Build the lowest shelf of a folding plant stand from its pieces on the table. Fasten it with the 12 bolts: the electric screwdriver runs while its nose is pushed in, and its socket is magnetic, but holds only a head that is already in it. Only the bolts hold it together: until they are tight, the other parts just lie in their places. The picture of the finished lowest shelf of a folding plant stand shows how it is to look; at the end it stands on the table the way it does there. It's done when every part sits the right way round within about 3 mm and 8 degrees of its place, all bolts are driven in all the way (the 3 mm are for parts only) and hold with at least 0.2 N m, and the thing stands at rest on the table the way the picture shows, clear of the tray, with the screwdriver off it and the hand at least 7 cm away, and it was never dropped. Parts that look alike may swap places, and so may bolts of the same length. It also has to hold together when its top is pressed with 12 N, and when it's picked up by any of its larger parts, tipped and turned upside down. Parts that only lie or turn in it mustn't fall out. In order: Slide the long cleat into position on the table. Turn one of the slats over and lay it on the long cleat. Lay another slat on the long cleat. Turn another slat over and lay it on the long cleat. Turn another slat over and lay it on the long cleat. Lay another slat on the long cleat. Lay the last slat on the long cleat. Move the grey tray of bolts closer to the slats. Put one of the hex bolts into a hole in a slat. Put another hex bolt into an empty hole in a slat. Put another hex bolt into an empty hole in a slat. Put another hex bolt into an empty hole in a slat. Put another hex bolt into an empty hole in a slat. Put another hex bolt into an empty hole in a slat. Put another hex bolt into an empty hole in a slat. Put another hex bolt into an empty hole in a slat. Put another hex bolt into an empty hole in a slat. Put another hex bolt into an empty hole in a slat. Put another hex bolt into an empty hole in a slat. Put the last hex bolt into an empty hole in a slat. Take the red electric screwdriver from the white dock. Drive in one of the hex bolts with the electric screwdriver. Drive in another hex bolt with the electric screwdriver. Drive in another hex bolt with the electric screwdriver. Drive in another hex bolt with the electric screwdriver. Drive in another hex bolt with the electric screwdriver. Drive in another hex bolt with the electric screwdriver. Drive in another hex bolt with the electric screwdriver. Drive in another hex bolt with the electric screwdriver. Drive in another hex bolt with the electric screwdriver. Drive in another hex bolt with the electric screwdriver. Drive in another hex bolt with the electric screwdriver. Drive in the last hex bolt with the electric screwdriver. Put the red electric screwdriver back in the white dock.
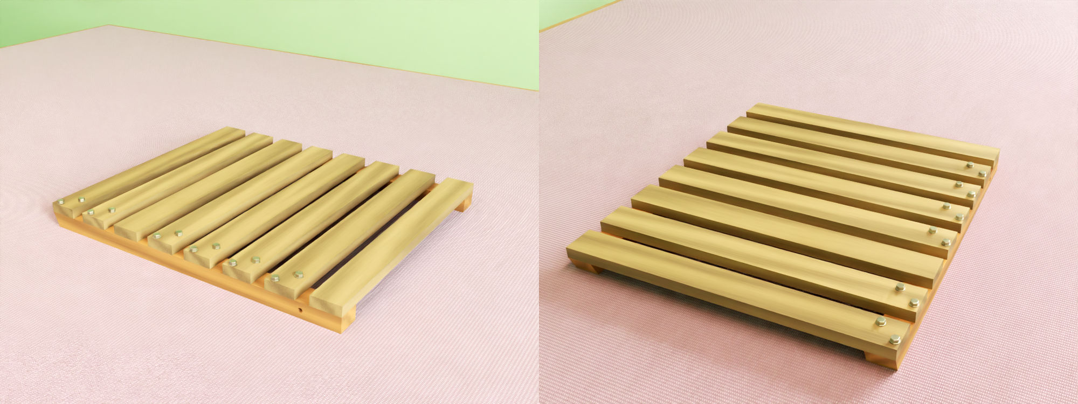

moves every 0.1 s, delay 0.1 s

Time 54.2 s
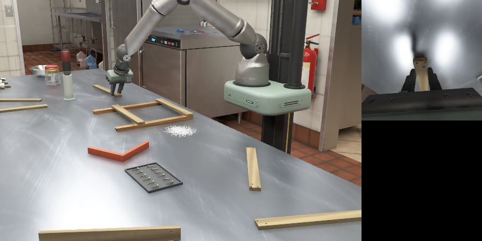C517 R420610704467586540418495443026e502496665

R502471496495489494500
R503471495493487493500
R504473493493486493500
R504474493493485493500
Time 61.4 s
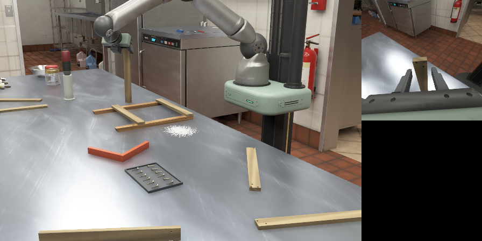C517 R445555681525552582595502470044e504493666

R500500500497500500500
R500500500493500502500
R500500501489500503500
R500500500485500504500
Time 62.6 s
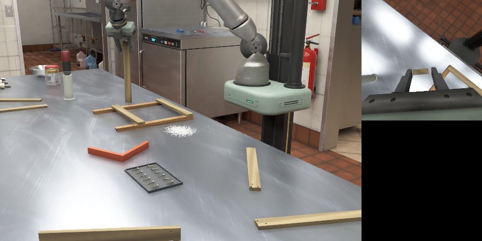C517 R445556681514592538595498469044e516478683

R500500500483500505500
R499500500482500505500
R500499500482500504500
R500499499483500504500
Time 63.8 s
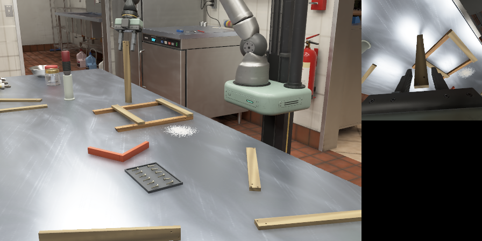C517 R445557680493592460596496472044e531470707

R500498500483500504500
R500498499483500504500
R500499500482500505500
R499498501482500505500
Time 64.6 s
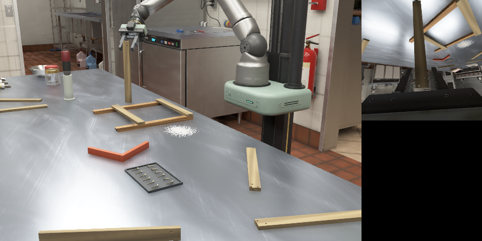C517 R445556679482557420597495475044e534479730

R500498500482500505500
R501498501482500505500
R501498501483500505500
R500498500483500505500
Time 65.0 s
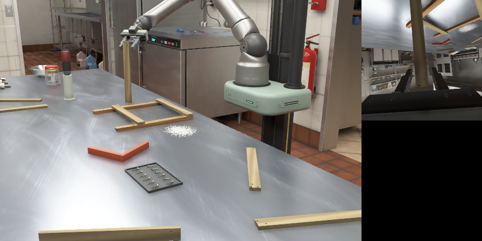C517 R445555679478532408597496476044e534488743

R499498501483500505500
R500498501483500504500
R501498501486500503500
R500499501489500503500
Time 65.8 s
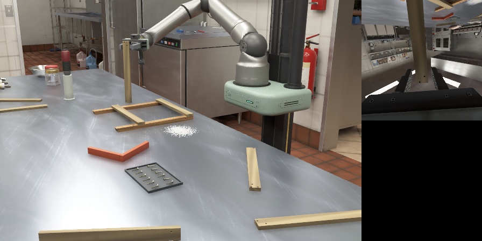C517 R444554679477499403597497477044e532508758

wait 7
R500500500499500500460
R500500500499500500460
R500500500500500500462
hold
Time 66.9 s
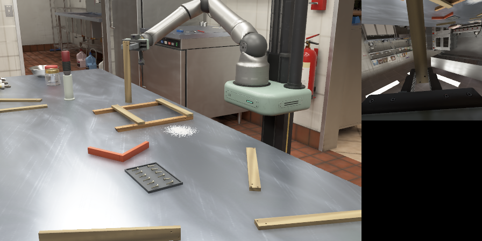C517 R444554679477498403597497477026e532508758

hold
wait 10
R500499500
R500491500
R499482498501499500500
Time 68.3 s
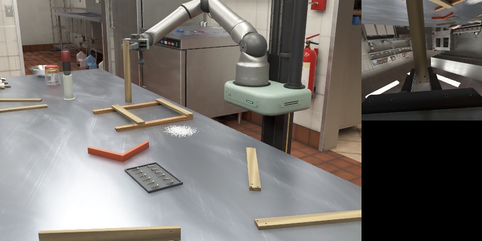C517 R444554679477498403597497477026e532508758

R501478489505497499500
R503478480509495498500
R504484473513494497500
R504493470515493497500
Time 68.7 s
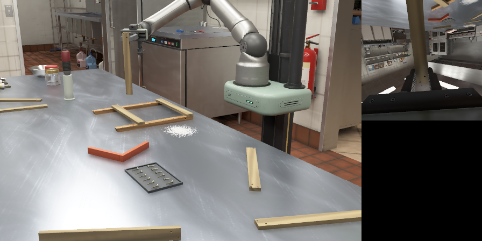C517 R445544673482508402598497482026e533499752

R503501468516492498500
R503506468516492498500
R503509468516492498500
R504512469517492499500
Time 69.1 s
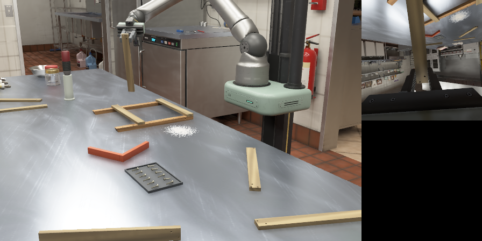C517 R447545660495532406600496493026e529488738

R504515469517492500500
R505517468517492500500
R505519468517492500500
R505520468516492501500
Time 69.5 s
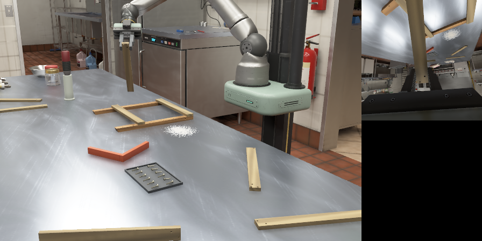C517 R449552647507556417600495505026e523483723

R504521468516492501500
R503522469517492502500
R504524468517492503500
R504526469516492503500
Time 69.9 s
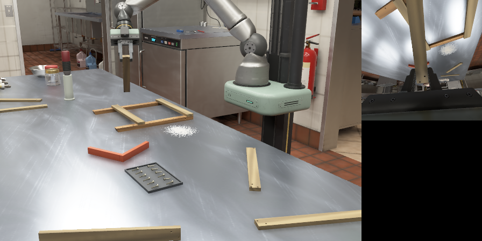C517 R450562633515574435599495516026e517481708

R504528469516492503500
R503528468516492504500
R504529468516492505500
R504530469516492506500
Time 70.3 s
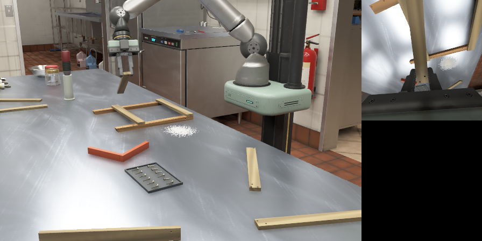C517 R452574620517589457596495528026e510484691

R504530469516492506500
R504531468515492506500
R505532468515492507500
R505531469515493507500
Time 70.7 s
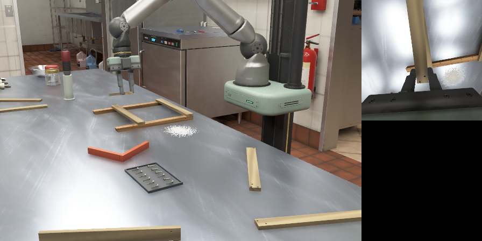C517 R453587606513597481592495538026e506490672

R504528473512494506500
R501524480509495505500
R500520488506496504500
R501517493503498502500
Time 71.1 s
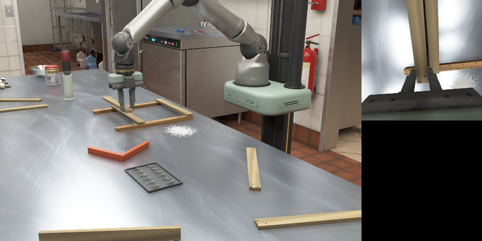C517 R454599596506600499589496546026e506498654

R500515498
R500515500
R501509500
hold
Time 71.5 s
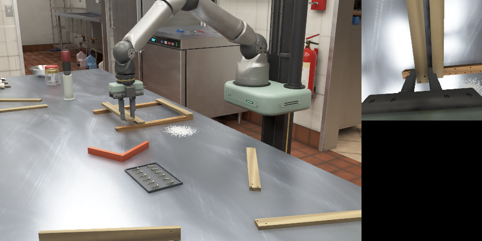C517 R454605595505600500588496547026e504502650

R500500500
R500500500501500500500
hold
R500500500
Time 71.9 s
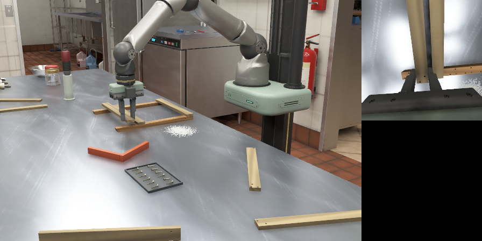C517 R454605595505600501588496547026e504502650

hold
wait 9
R500501500
R500503500499500500500
R500505499
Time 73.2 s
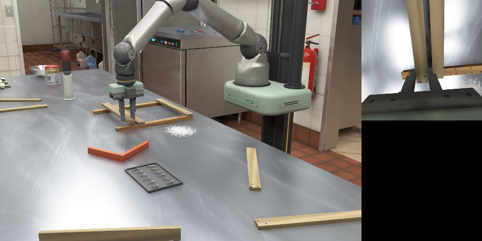C517 R454606595505600501588496547026e504502650

R500505500
R500505500
R500504500500500501500
R500503500
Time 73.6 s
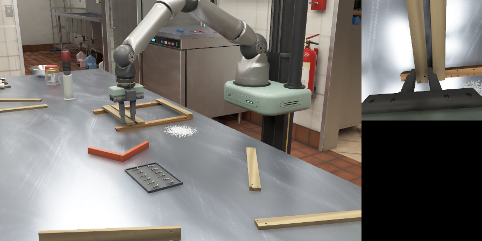C517 R454608595505600500588496547026e504503650

R500502500
R500502500
hold
R500501500
hold
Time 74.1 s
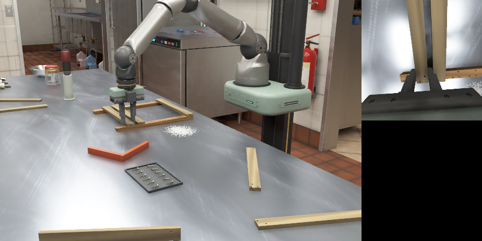C517 R454609595504600500588497547026e504503649

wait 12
R500502500500500500515
hold
R500501500500500499492
hold
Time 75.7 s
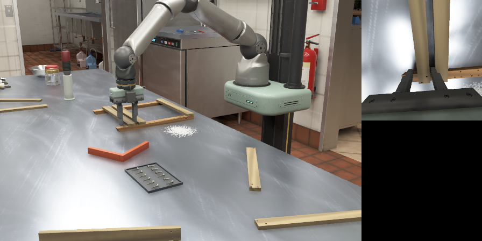C517 R454609595504600500588497547041e504503649

hold
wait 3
R500499500
R499493500500500501505
R499485500
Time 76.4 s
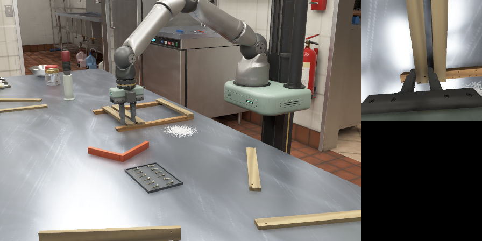C517 R454609595505600500588496547027e503504650

R500478500
R500476500500500500497
R500478500
R500483500
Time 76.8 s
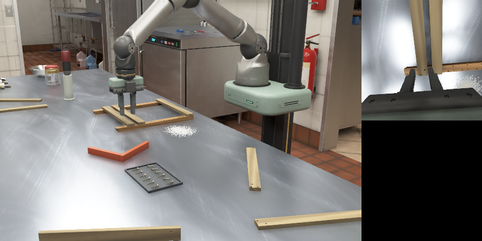C517 R454599595504600500588497547029e506499651

R500491500
hold
hold
hold
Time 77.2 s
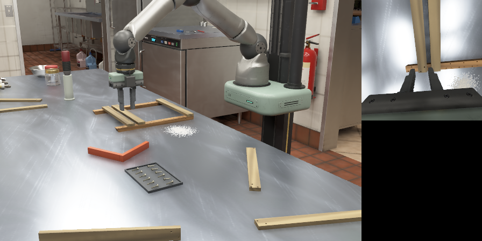C517 R454596595504600500588497547029e507497652

hold
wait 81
B500494500
B500481500
B500465500
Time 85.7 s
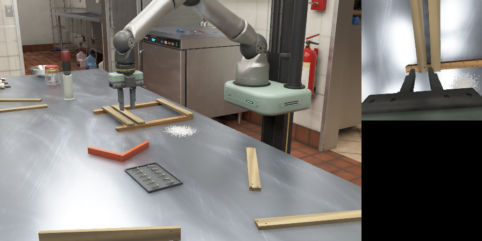C517 R454596595504600500588497547029e506497652

B500453500
B500446500
B500445500
B500448500
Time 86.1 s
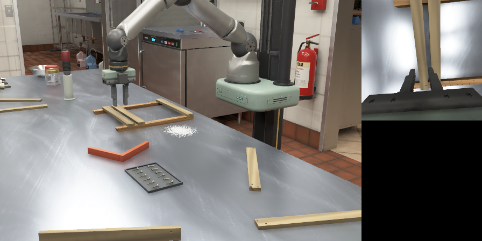C517 R446596609504600500588497547029e497497669

R501500499 B500456500
B500468500
B500483500
hold
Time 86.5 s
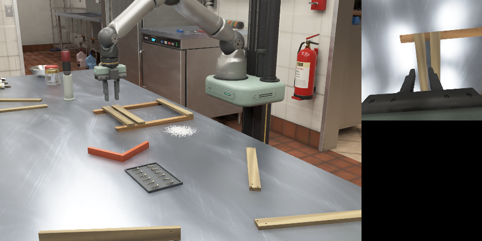C517 R434596630504600499588497547029e487497686

hold
hold
hold
hold
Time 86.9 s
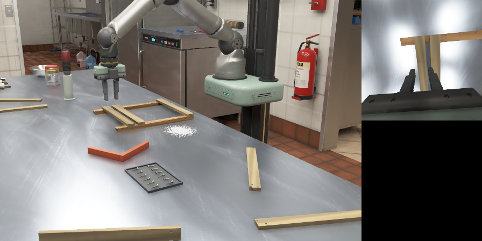C517 R434596630504600500588497547029e487497687

hold
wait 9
R499500500500501500519
R493500503499504499500
R486501505497507499500
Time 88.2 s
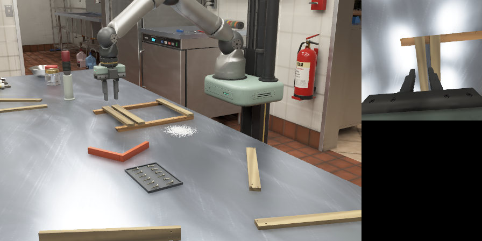C517 R434596630504600500589497546041e487497687

R479502508495512498500
R475502510494515498500
R472503510493516498500
R472503510493517498500
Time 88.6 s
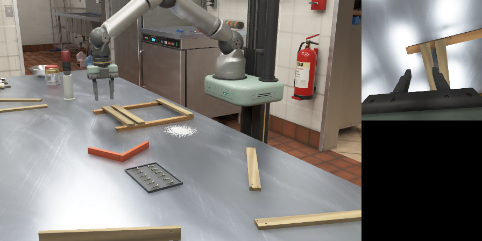C517 R426597633506600492595497531048e483501690

R471502510493517499500
R471501510493516500500
R471502511493516500500
R472504511493517500500
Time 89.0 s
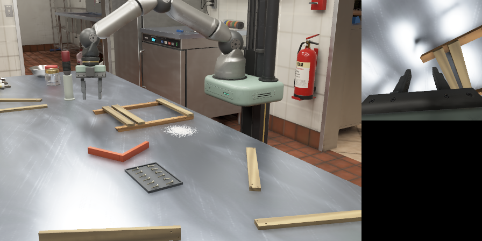C517 R414598637504598480600497506048e477506695

R472503510493517500500
R472501511493517501500
R471501511493517502500
R471501510493516502500
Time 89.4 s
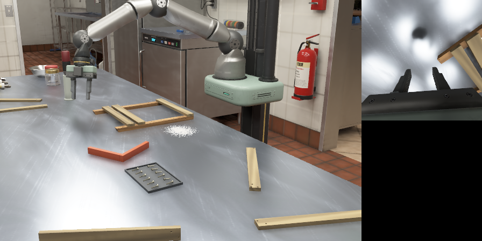C517 R401599640498595470598496480048e474510699

R471501510493516502500
R472500511493517503500
R473501512494517503500
R472501511494516504500
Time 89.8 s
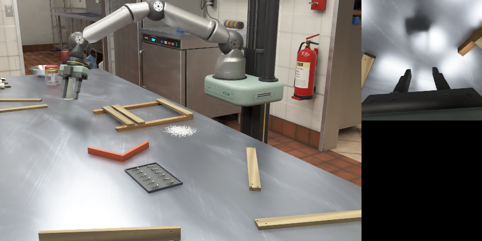C517 R389600644486591462590496456048e471514703

R471501511494516504500
R470501512495517504500
R470500511495517505500
R471500510495516506500
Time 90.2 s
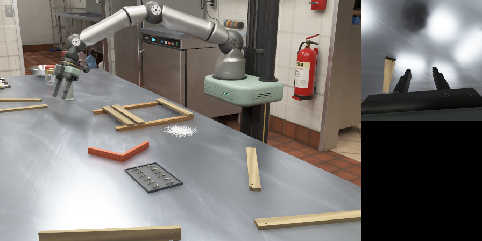C517 R376600648471587460576496435048e469518704

R471502511495516506500
R471503511495517506500
R472504511496517506500
R473504511497515505500
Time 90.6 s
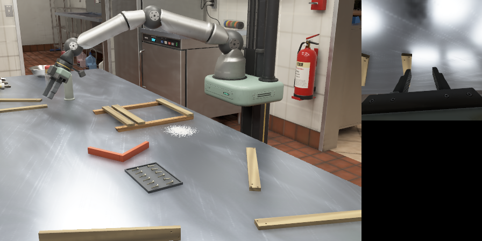C517 R362601652454580463558495418048e468523702

R478504508498512504500
R485503506498509504500
R493500503499505503500
R498500501
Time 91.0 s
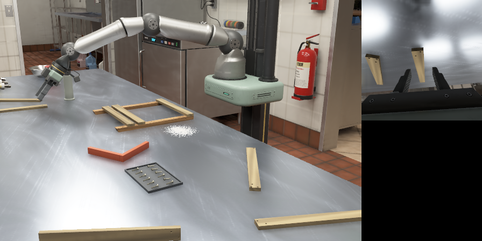C517 R352603655442576469542495409048e466530699

hold
hold
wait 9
R500501500
R500508501
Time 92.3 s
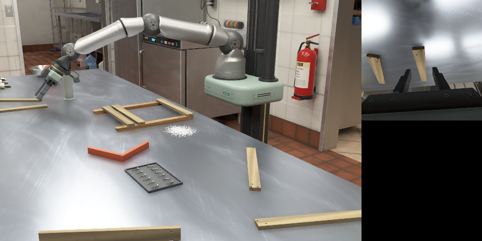C517 R351603655441575470540495409048e467530698

R499516501
R499518501
R500515501500499500500
R500512501
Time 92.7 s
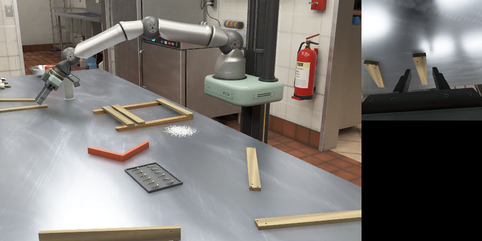C517 R351608655441575470540495409048e466534698

R500508500
R500504499
hold
hold
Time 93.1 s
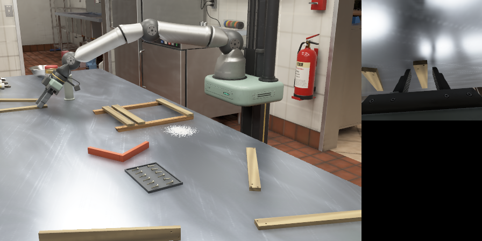C517 R351612656441575470541495409048e465536699

hold
hold
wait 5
R500500500500500500460
R500500500500500500460
